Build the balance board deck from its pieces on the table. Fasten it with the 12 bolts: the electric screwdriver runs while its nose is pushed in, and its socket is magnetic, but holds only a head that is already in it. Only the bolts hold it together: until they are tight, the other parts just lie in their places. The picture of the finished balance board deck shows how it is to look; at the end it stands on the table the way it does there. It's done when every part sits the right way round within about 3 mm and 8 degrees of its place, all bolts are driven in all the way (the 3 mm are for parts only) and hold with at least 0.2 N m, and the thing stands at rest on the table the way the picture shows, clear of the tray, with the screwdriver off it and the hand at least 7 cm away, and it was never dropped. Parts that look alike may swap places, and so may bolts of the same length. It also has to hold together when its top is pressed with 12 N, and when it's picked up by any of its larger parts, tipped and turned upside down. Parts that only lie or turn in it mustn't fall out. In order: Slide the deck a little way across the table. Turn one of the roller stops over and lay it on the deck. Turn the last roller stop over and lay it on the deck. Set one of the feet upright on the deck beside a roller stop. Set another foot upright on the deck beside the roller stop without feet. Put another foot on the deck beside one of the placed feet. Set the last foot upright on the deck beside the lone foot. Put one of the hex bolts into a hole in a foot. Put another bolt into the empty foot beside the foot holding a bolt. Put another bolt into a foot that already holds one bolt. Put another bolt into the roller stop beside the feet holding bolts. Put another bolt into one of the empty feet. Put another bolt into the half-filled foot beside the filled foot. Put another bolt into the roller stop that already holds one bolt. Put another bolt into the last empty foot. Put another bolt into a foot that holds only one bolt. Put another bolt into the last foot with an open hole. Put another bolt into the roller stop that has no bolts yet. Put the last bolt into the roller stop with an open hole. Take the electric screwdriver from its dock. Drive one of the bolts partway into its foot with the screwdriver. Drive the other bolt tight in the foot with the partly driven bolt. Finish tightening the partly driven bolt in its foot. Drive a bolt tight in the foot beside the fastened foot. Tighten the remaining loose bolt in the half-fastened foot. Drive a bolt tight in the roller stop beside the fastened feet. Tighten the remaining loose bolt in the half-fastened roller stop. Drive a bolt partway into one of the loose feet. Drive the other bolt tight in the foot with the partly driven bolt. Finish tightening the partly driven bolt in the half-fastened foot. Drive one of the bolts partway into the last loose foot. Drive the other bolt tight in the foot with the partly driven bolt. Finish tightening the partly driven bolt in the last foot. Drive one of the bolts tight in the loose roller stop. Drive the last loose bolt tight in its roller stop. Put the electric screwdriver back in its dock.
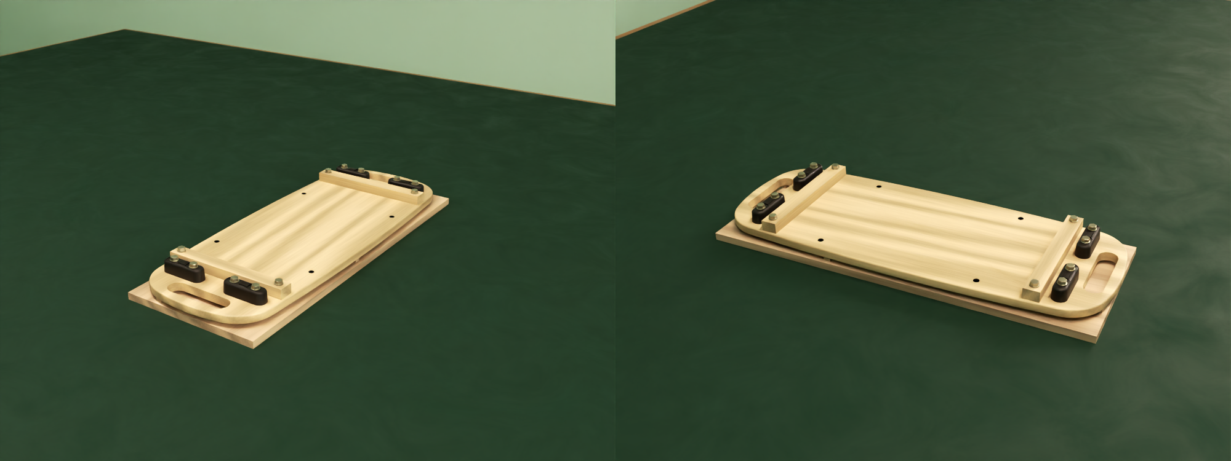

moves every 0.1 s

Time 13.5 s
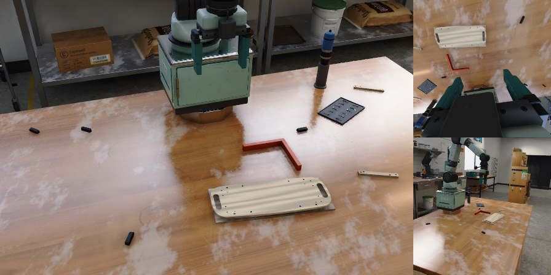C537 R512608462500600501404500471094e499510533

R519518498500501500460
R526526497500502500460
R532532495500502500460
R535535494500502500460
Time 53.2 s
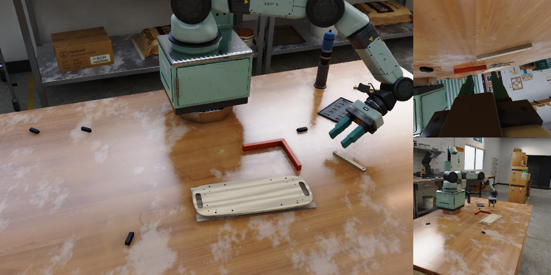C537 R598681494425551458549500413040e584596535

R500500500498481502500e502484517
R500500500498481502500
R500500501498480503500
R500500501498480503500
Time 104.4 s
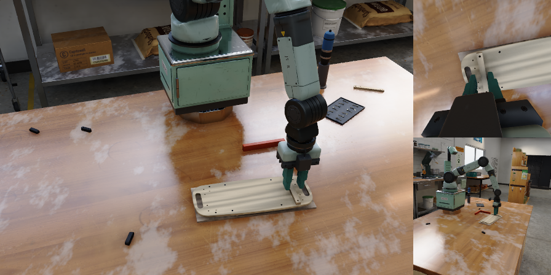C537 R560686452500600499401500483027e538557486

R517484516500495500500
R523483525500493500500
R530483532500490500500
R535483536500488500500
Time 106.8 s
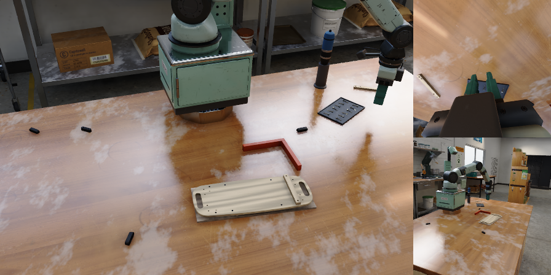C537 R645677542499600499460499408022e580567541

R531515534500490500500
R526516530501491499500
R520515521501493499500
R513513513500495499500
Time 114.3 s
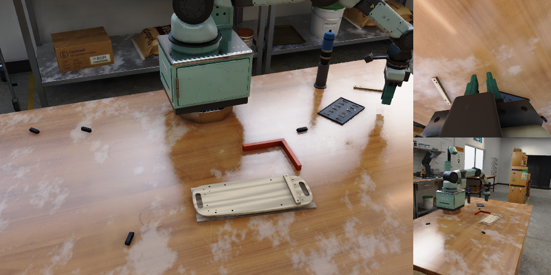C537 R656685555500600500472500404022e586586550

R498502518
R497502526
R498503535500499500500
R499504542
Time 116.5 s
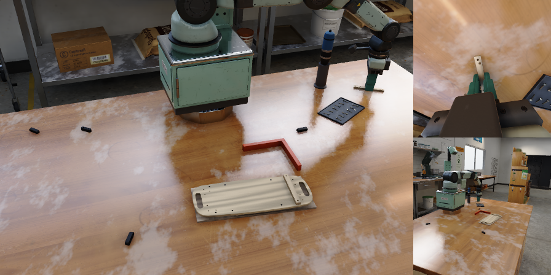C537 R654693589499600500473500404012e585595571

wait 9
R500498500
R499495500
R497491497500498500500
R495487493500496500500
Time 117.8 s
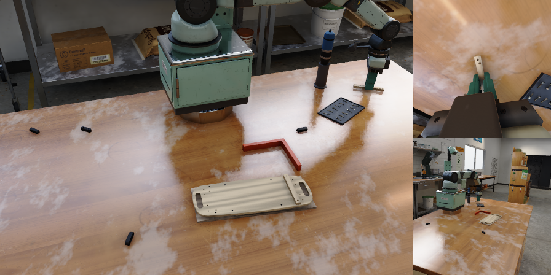C537 R654691589499600500474499403012e585592570

R491483486501493500500
R487481480501490500500
R482481472501487500500
R477482467500484501500
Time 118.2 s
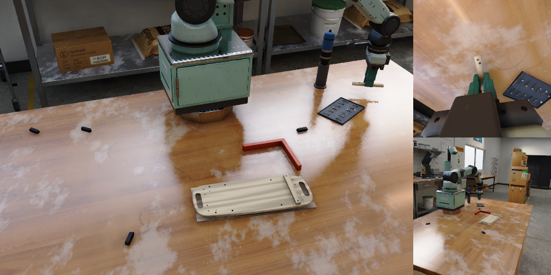C537 R649684581500600501487501401012e584578563

R473484461500482501500
R472485459501482500500
R471488458501482500500
R472490457500481500500
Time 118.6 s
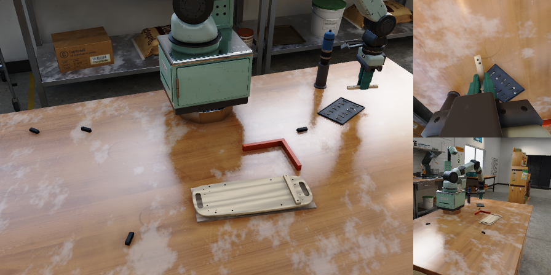C537 R639678567500600502510502401012e579563549

R472494459500480500500
R472495459500481500500
R471498458500481500500
R471500459500481500500
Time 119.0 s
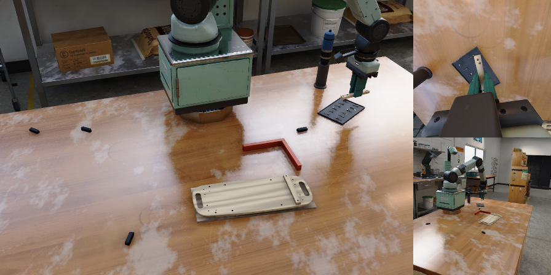C537 R625676548500600502540502408012e573555536

R471505459500481500500
R472509458500480500500
R472512457500480500500
R473513458499481500500
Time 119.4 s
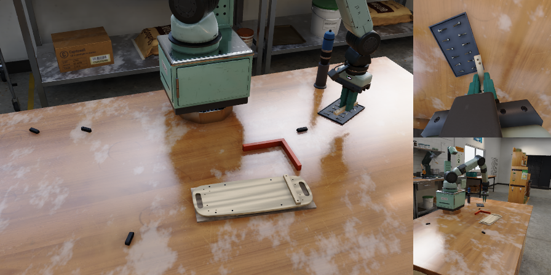C537 R613679531500600502564502423012e567553522

R472515461499482500500
R472517464499482500500
R475518465499483500500
R481518471499486500500
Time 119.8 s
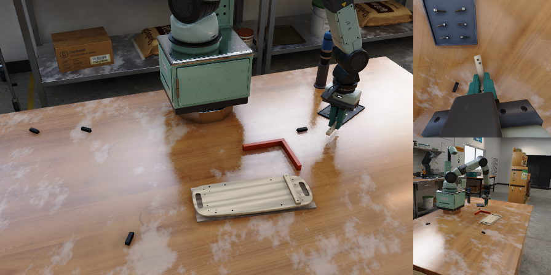C537 R603684517500600501580501440012e563555511

R484517477499489500500
R488514482499492500500
R493510489500495500500
R497507494500498500500
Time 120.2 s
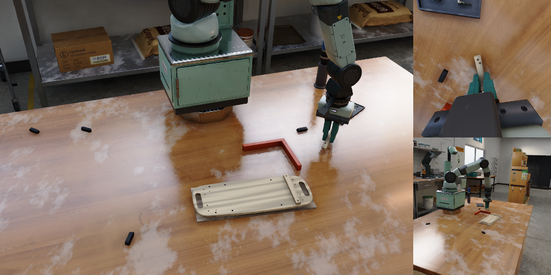C537 R597691508500600500588501453012e561559505

R499504498
hold
R500501500
hold
hold
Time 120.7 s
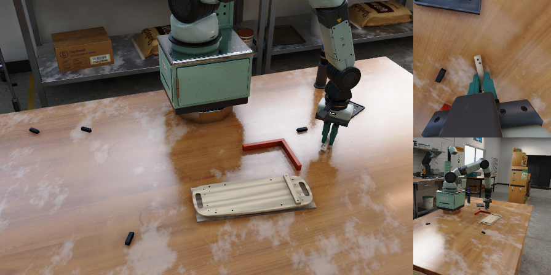C537 R597692508500600500588500453012e561560505

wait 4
R500501500
hold
R500502500
hold
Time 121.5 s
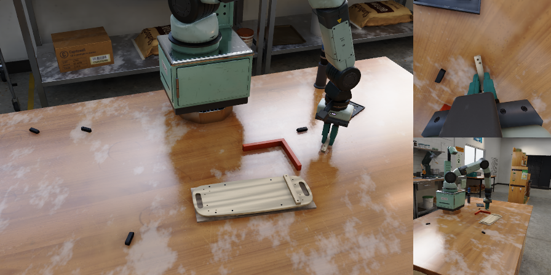C537 R597693508500600500588500453012e562561505

hold
hold
hold
R500502500
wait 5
R500502500500500500518
hold
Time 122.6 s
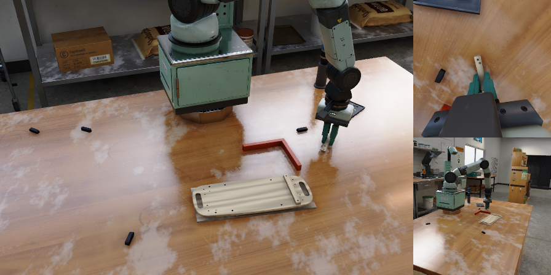C537 R597693508500600500588500453018e562561505

hold
hold
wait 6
R500499500
R500498500
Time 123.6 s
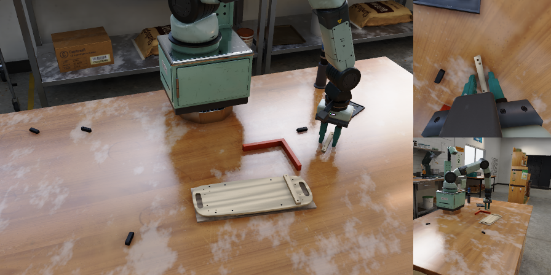C537 R597693508500600500588500453030e562561505

R500495501
R500492501
R500490500
R500489499
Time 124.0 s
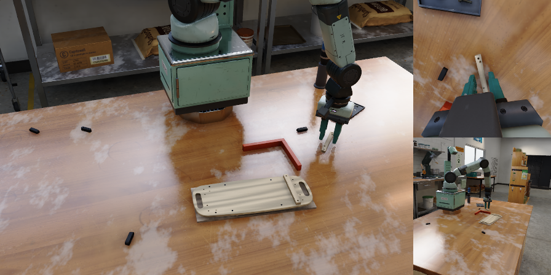C537 R597690508500600500588500453030e561559505

R500490500
R500493500
R500496500
R500498499
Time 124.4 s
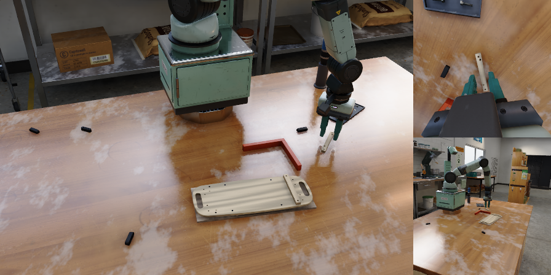C537 R597687508500600500588500453030e559556505

hold
hold
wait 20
R500499500
R499497500498500501494
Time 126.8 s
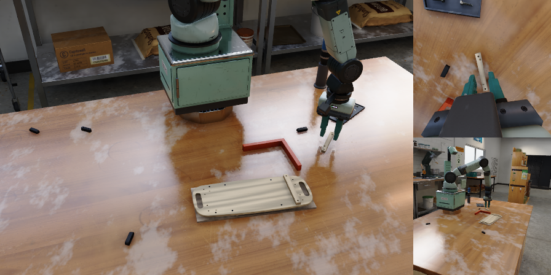C537 R597687508500600500588500453030e559556505

R499495500495500503500
R500492500492500504500
R500490500490499505504
R499488500487499507500
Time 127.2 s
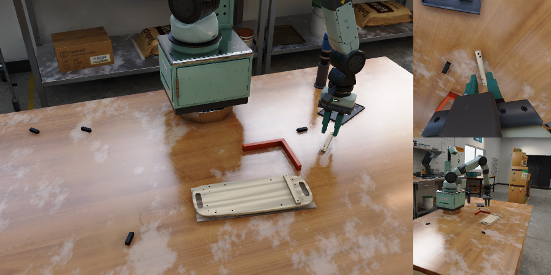C537 R596684507493599488589500453024e563553513

R499489500485500508500
R500490501483500509500
R500494500483500509500
R501498500483500509500
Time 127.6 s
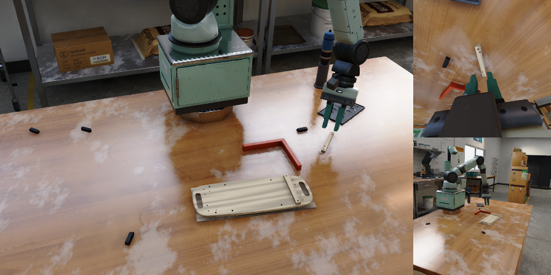C537 R596680507481592466588501453024e570552529

R500503499483500509500
R500508501483500509500
R500511500484500508500
R500513499486500507500
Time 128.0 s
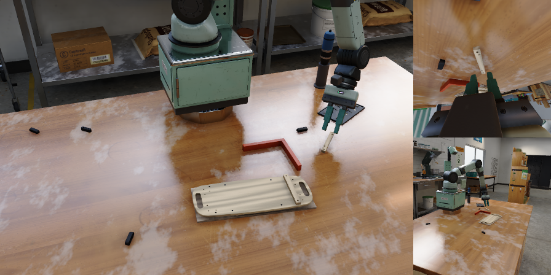C537 R596683507472581448588501453024e578562542

R500514499488500505500
R500514500491500504500
R500511500494500503500
R500508500
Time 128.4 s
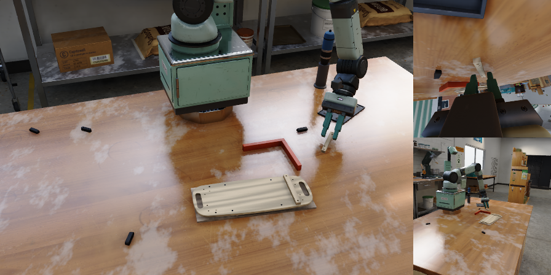C537 R596689507467571438588500453024e582572548

R501505500
R500504500
hold
hold
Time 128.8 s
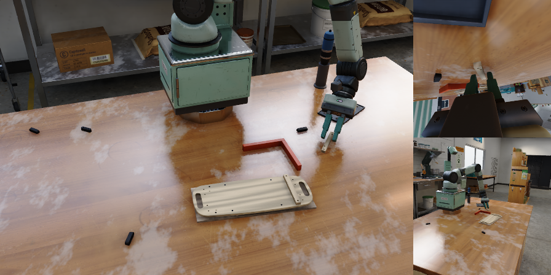C537 R596690507467571438588500453024e583574549

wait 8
R500501500
R500502500
R500503500
hold
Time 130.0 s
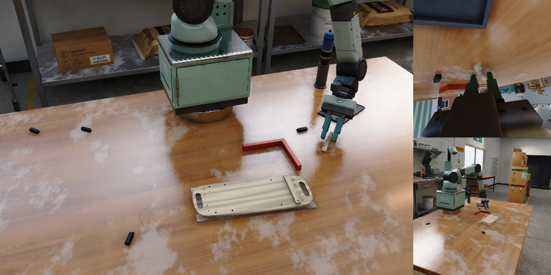C537 R596691507467571438588500453024e583574548

hold
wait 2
R500500500500500500476
hold
hold
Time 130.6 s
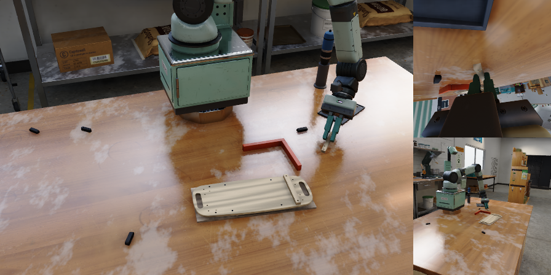C537 R596691507467571438588500453012e583574549

hold
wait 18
R500498500
R500496500
R500493499502499498500
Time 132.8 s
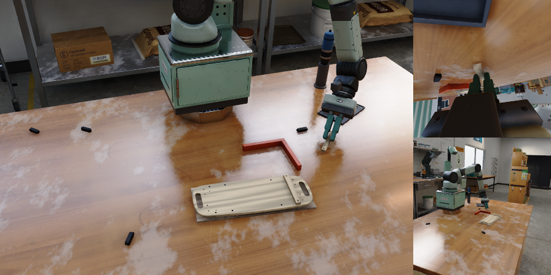C537 R596690507467571438588500453011e583574549

R500490497504499495500
R499487494506498492500
R498486492509498490500
R497487491511497488500
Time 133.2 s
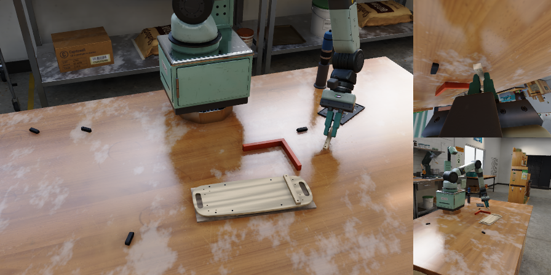C537 R596685505476579443589495455011e579564545

R497488490512496486500
R497489490512496485500
R496490491512496485500
R496492492511496488500
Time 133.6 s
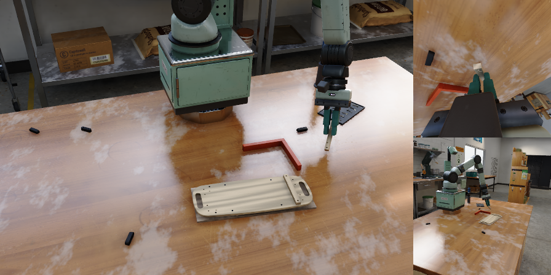C537 R594680501499591458589482459011e572551541

R497494494509496491500e492488500
R497497495507497493500
R497498496506498493500
R497495494509496491500e514516551
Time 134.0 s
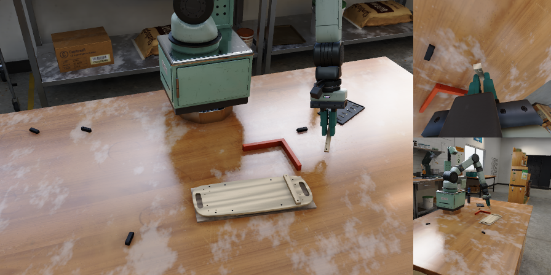C537 R593679499510594468589477460011e572550548

R500491492511494488500
R500491488512493486500
R498493489512493486500
R496495489513492487500
